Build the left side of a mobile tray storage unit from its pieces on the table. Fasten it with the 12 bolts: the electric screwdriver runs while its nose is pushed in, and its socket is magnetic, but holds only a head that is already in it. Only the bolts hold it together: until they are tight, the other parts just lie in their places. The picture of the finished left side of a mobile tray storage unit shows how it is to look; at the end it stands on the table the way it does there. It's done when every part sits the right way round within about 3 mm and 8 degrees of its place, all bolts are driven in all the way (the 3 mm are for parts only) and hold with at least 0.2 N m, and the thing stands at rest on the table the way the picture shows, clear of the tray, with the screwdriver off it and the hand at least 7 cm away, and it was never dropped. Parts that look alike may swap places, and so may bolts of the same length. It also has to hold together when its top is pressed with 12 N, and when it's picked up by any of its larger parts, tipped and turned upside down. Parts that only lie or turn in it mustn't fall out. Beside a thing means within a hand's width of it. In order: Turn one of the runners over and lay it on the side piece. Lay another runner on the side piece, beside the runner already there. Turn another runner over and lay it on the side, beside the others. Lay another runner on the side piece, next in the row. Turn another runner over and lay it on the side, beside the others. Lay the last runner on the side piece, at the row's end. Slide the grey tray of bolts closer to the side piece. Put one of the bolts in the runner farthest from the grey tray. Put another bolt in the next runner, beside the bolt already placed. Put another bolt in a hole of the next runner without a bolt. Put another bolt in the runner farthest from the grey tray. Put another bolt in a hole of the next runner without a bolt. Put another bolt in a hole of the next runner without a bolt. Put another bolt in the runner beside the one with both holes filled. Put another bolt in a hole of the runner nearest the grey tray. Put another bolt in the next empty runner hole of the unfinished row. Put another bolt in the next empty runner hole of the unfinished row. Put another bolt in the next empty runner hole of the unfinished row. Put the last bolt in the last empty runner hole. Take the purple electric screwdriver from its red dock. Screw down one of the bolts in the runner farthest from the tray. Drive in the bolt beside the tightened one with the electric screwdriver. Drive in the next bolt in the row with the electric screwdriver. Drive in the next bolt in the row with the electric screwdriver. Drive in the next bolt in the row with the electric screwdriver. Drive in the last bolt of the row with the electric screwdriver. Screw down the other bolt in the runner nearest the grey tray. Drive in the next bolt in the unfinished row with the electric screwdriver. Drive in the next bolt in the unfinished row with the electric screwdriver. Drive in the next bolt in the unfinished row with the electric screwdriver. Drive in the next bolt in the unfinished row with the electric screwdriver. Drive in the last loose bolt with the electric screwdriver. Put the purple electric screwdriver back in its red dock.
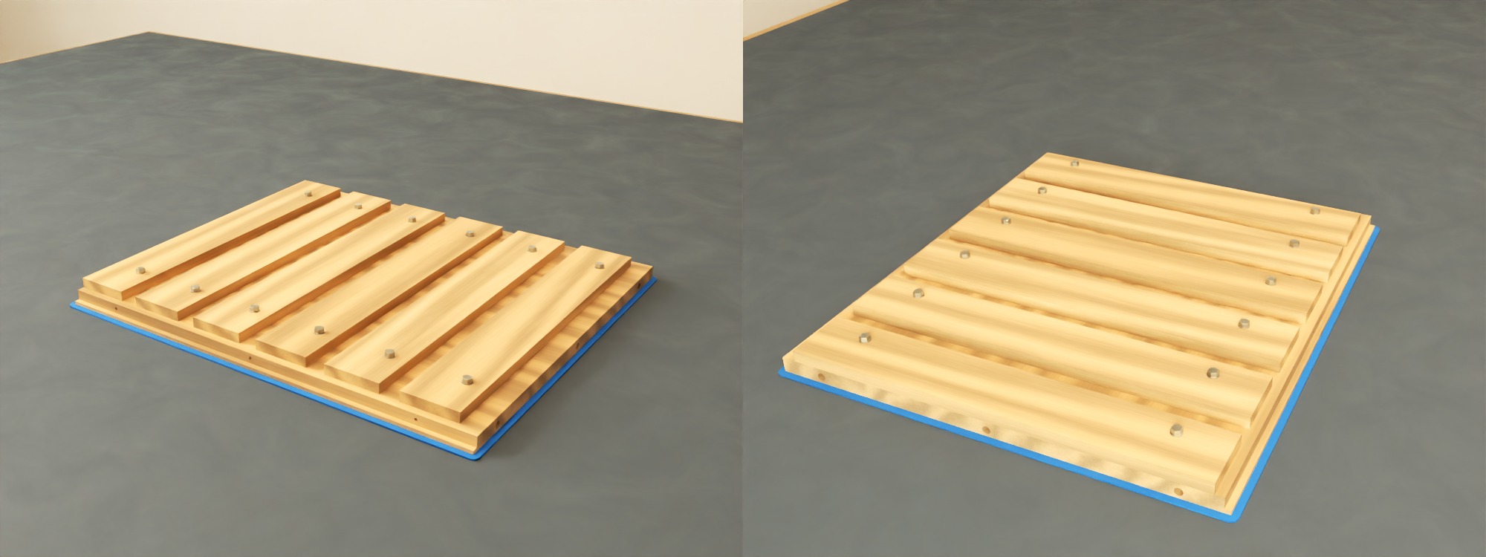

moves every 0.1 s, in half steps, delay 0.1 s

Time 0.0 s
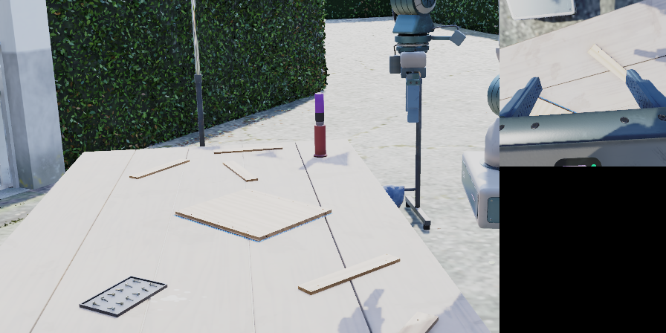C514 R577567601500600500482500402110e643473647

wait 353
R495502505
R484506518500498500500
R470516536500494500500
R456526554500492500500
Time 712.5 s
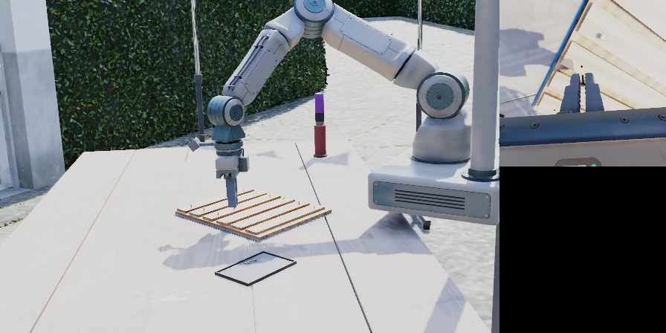C514 R482630658502600499518500598006e536519704

hold
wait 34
R500502500
R498508500
R496518501
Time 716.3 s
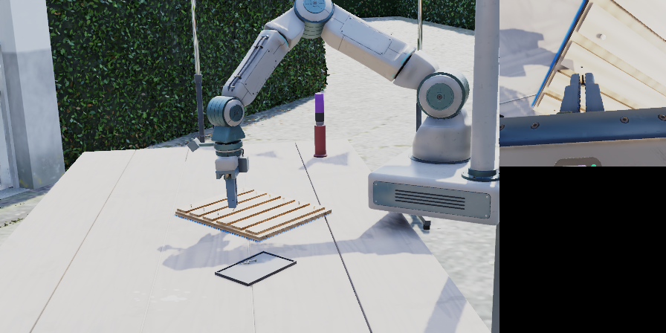C514 R482630658502600500518500598006e536519703

R494524501
R494524501
R494518501
R498512500
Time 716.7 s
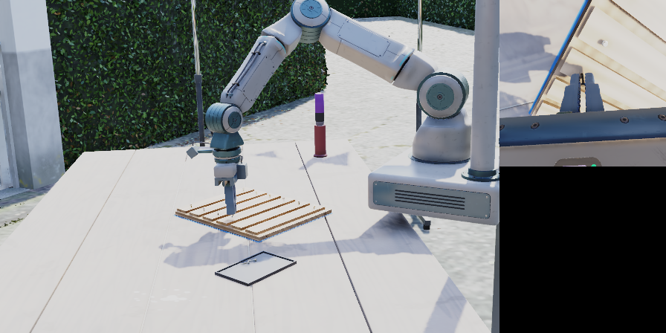C514 R481635658502600500518500598006e533522703

R500506498
R503506495
R504506493
R504506493
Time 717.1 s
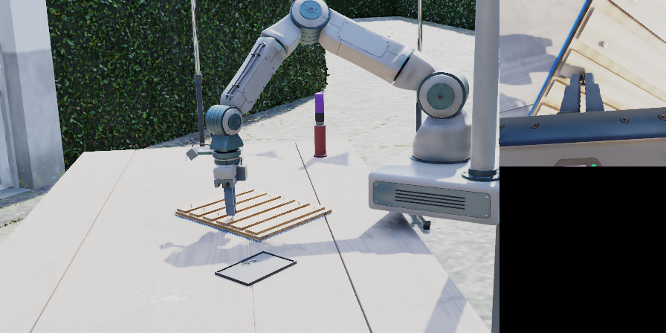C514 R481635658502600500518500598006e533523702

R503504497498500490500
R502504500494500477500
R500504502491500465500
R499504504492500459500
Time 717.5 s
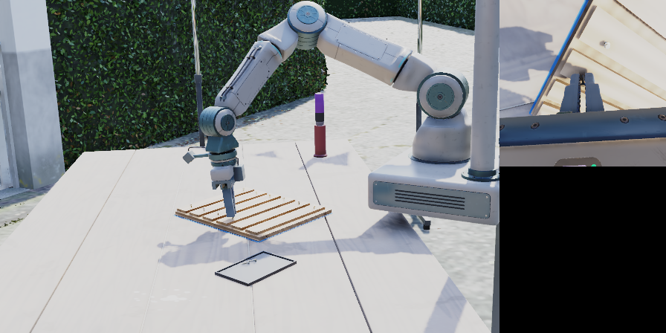C514 R481635658512599498518500598006e532526703

R497506503492500459500
R496506501492498461500
R498506500495498472500
hold
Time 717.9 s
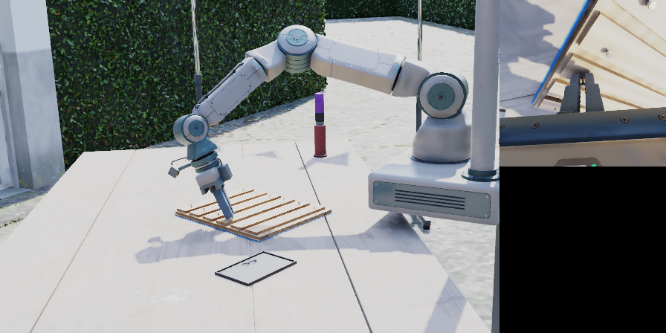C514 R480636658538592493517501598006e526540702

hold
hold
hold
hold
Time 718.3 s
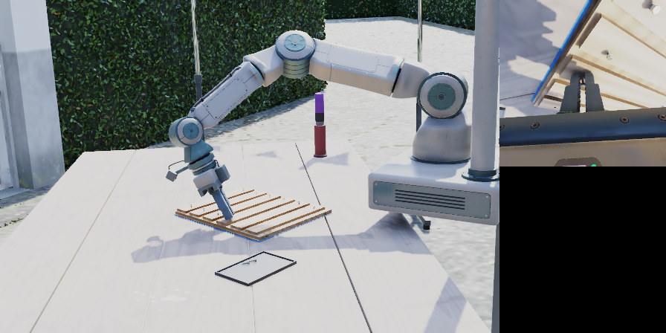C514 R480636658541591493517500599006e524543701

hold
hold
hold
hold
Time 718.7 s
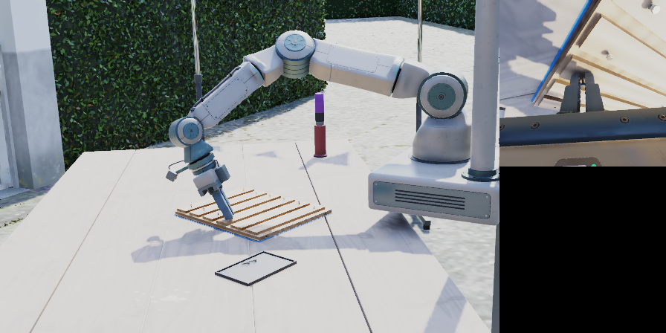C514 R480636658541591493517500599006e524543701

hold
hold
hold
hold
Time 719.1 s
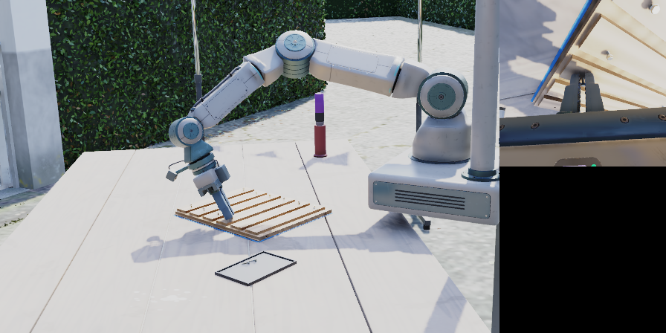C514 R480636658541591493517500599006e524543701

hold
hold
hold
hold
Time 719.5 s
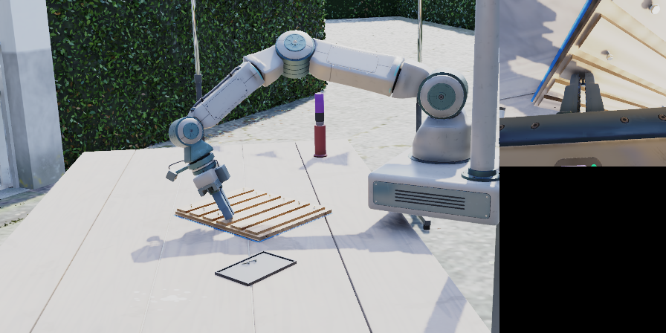C514 R480636658541591493517500599006e524543701

R500500500500500498514
R500500500500500498510
hold
hold
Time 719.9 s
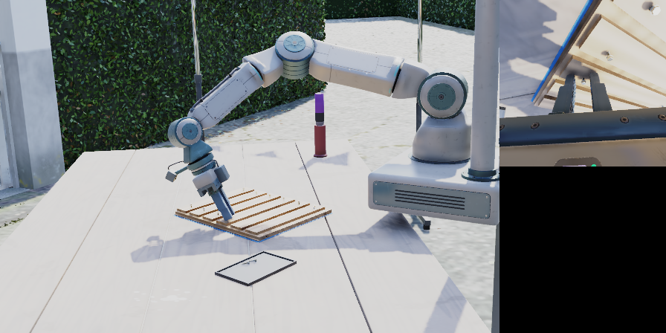C514 R480636658542591493517500599016e524544701

hold
R500488498500502502500
R500472492501502504500
R502458477503500514500
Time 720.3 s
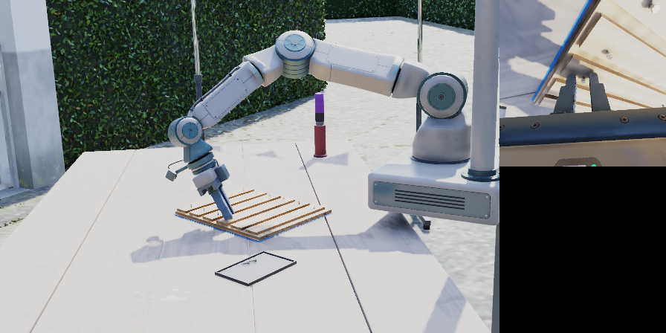C514 R480635658541591493518500598016e524543701

R503456462504500524500
R508466449506500532500
R512482441507500535500
R516494438507500537500
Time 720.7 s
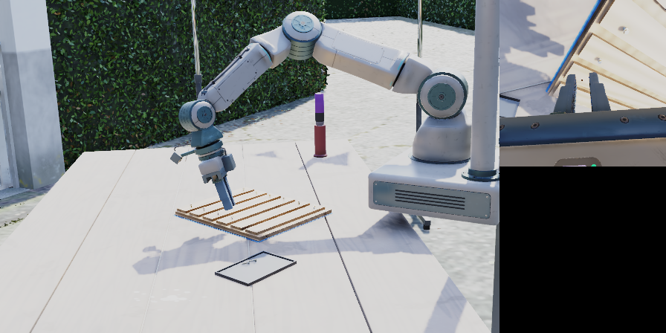C514 R481628650525597496518500598016e528532700

R516498438505500538500
R516496438505500538500
R516494438507500537500
R517492436507500537500
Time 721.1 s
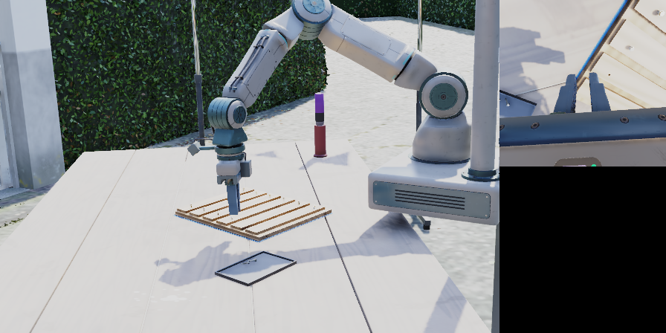C514 R484627637499600500518500598016e533519691

R517494436507500537500
R516496438508500539500
R514498441508500539500
R514496441507502537500e539474398
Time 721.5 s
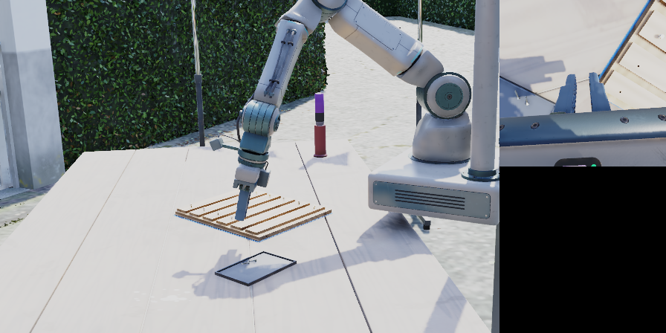C514 R487627625473596505518500598016e540508674

R512494439507502537500
R511496437508502539500
R513498435508500539500
R515502436505500538500
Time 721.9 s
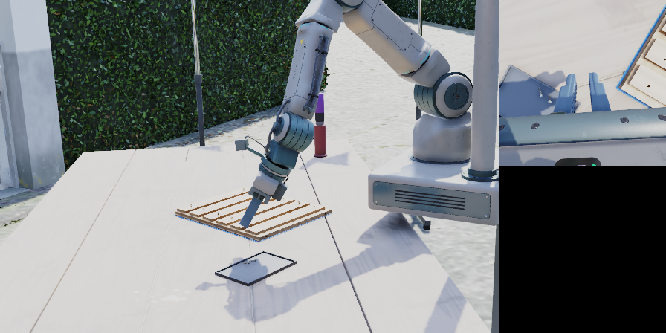C514 R490626611446584511518499598016e548505649

R518506438505500538500
R517522442507500535500
R512540450506502532500
R504548468503502522500
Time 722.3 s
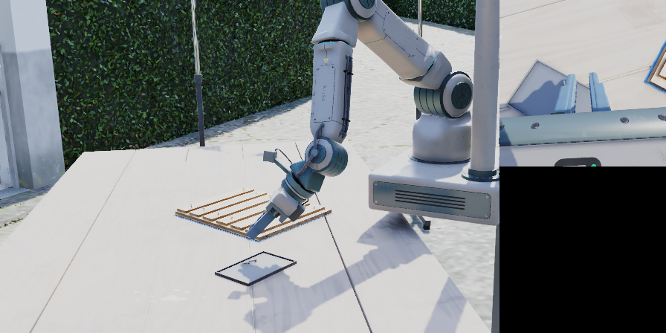C514 R493629601430570513518500598016e550510637

R501542487
R500526498
hold
hold
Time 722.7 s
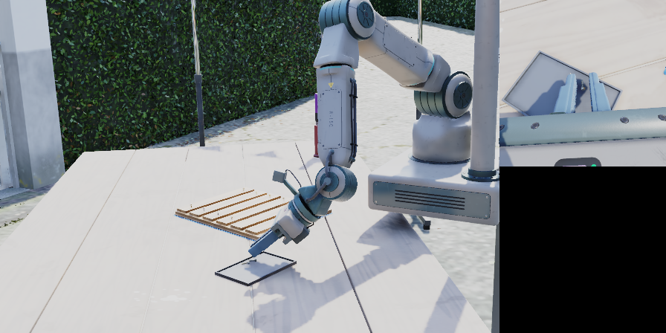C514 R493636598425564514519500598016e549519628

hold
R500500502
hold
hold
R500500500
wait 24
R500500500500500502497
R500502500500498502500
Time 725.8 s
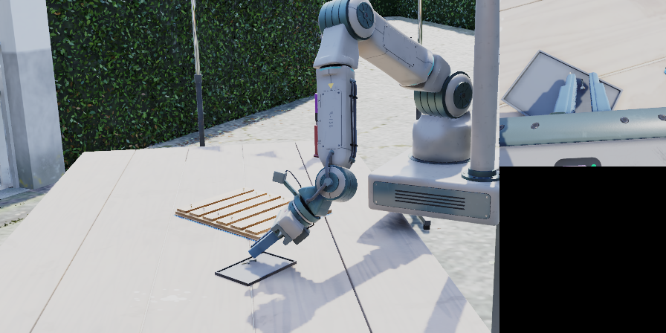C514 R493637598425565514519500598016e548520628

R500508498500494500500
R500510498
R500510498500496500500
R501510498
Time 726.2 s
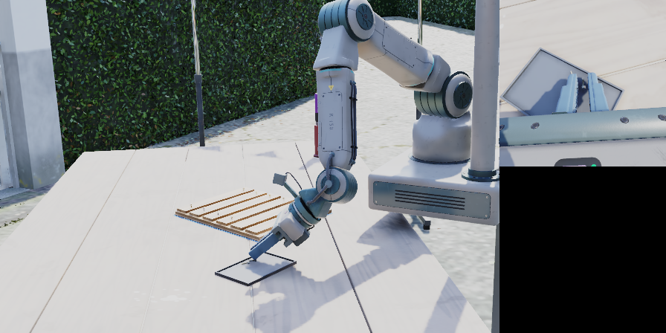C514 R493638597424564512516500599013e548521628

R502510501
R500510502
R500508502
R500506500
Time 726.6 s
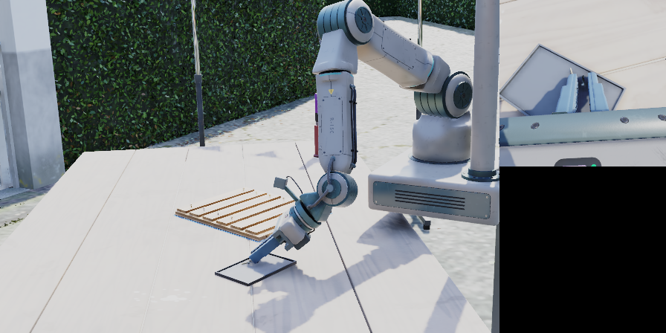C514 R493640597424564512516500599013e547522627

R500500500
hold
hold
hold
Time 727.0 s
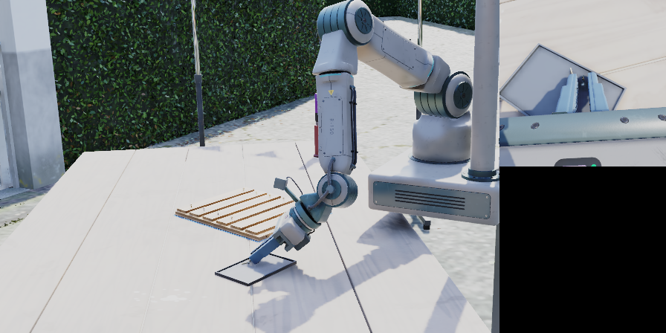C514 R493640597424564512516500599013e547522627

hold
hold
R500500502500500500487
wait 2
R500500500
